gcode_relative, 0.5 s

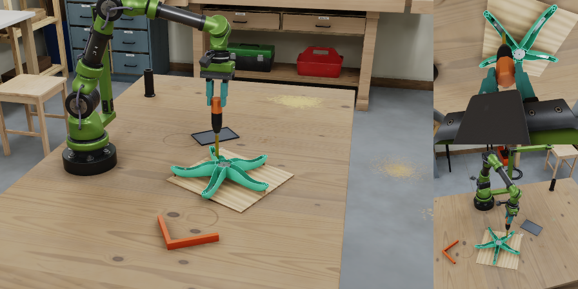R 403 77 222, 0 -15 -99, 100 0 0, 31. Camera 788 -1380 809, -23 87 -44, 97 25 -1

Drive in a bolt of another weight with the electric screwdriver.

G91 G1 X0.0 Y0.1 Z-0.6 A0.0 B0.0 C0.0 S21.2
